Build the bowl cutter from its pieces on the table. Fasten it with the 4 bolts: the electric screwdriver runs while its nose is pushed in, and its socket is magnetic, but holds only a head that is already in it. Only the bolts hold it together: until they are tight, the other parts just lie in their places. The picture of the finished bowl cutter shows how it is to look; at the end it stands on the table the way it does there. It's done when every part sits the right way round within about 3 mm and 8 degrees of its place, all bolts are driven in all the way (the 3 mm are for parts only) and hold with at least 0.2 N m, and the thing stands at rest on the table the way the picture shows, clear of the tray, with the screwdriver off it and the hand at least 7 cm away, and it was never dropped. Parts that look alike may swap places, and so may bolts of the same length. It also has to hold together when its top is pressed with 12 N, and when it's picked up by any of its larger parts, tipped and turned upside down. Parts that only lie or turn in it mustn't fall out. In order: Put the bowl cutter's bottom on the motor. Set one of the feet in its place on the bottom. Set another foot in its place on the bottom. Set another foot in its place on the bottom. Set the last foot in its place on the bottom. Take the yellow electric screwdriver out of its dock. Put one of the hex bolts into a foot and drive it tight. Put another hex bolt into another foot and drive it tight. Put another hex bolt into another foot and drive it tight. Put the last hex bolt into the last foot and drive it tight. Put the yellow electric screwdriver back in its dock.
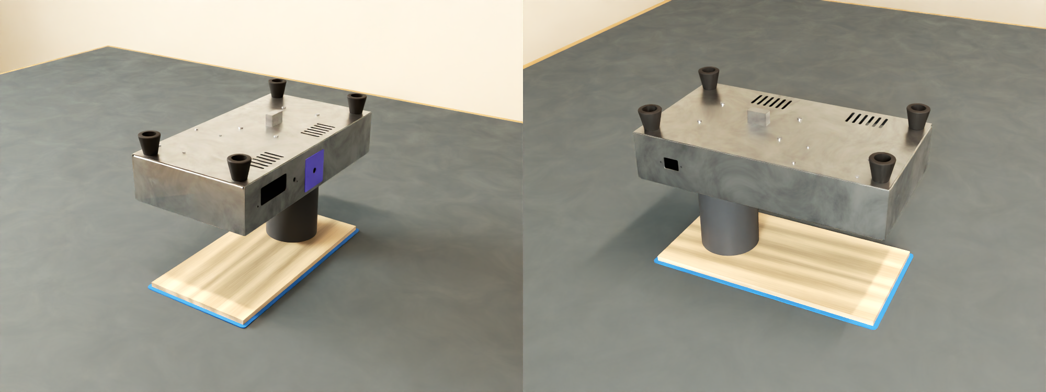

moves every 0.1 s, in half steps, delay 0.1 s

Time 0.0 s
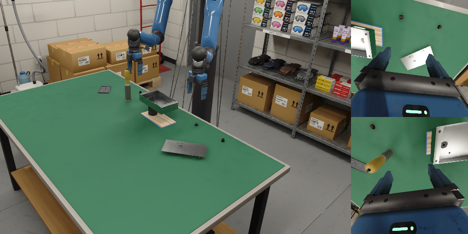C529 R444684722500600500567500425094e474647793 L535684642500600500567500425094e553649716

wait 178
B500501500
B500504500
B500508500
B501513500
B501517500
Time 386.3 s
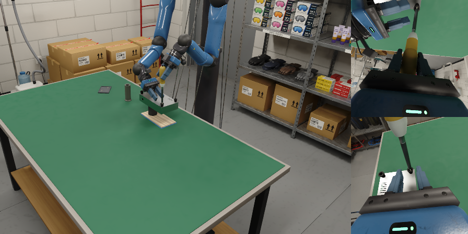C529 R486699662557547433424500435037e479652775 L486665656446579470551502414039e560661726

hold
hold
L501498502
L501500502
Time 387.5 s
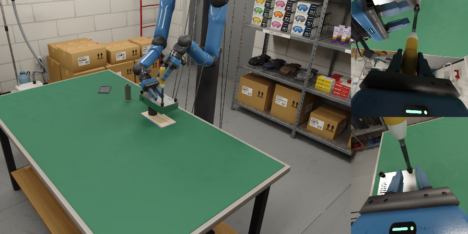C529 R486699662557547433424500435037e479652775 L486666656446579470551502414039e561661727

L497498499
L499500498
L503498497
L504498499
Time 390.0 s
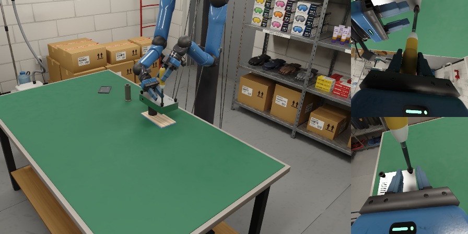C529 R486699662557547433424500435037e479652775 L486667656446579470551501414039e561661727

hold
hold
L500500500
L499506498
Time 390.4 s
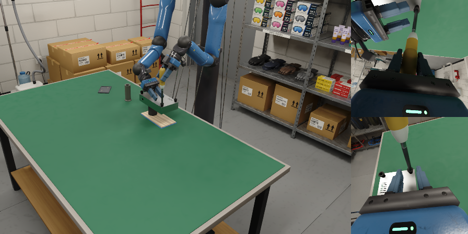C529 R486699662557547433424500435037e479652775 L486667656446579470551502414039e561661727

L499510496
L499512496
L499510498
L501508497
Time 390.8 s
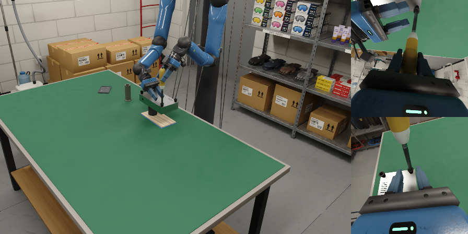C529 R486699663557547433424500435037e479652775 L486668656446579470551502414039e561661727

L504510499
hold
L503510501
L501510502
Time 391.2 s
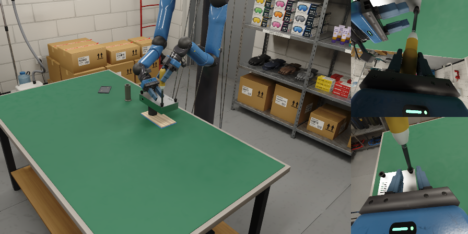C529 R486699663557547433424500435037e479652775 L486668656446578470551502414039e561661728

L501512502
L499510503
L498510501
L496512500
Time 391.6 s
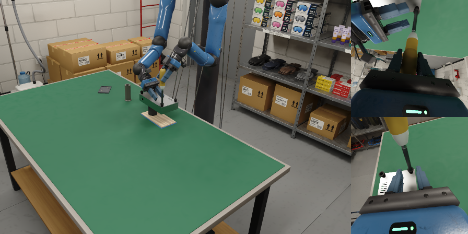C529 R486699663557547433424500435037e479652775 L486668657446578469551501414039e562661729

hold
L497510499
L497510497
L499512496
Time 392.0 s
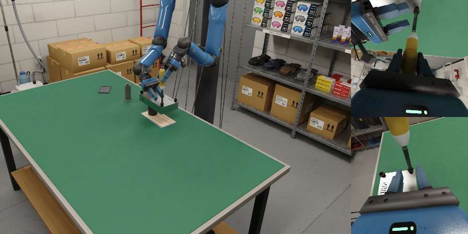C529 R486699663557547433424500435037e479652775 L486669657446579469551501414039e561661728

hold
L502510499
L503510501
L500512500
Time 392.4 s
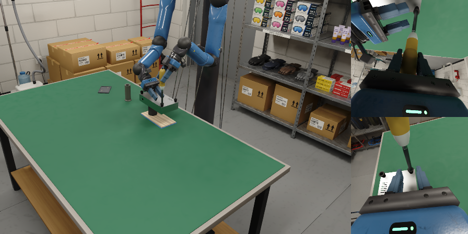C529 R486699663557547433424500435037e479652775 L486669656446579470551501414039e561661728

L499512498
hold
hold
L499512498
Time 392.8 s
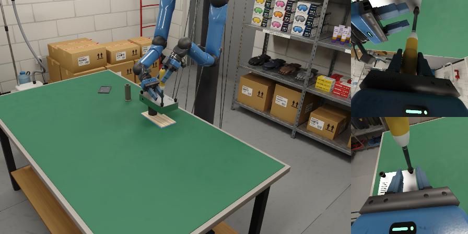C529 R486699663557547433424500435037e479652775 L486669656446578470551501414039e562661728

hold
hold
hold
hold
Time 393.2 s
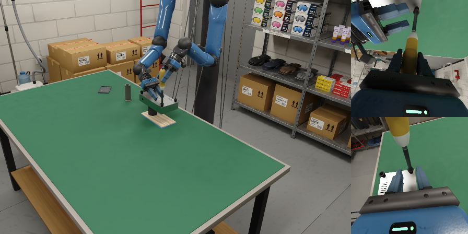C529 R486699663557547433424500435037e479652775 L486669656446579470551502414039e562661728

hold
hold
hold
L500512500
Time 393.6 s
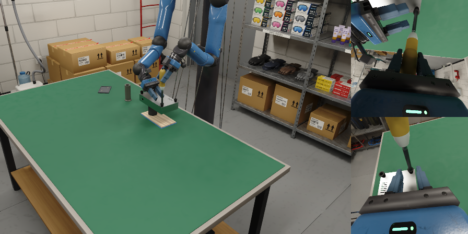C529 R486699663557547433424500435037e479652775 L486669656446579470551502414039e562661728

hold
hold
L499512498
hold
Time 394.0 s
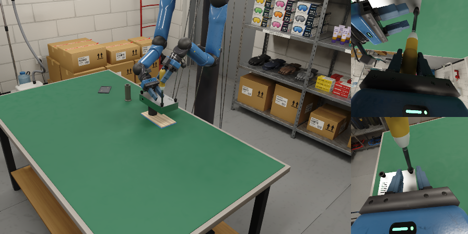C529 R486699663557547433424500435037e479652775 L486669656446578469551501414039e562661729

L499514498
hold
hold
L499512498
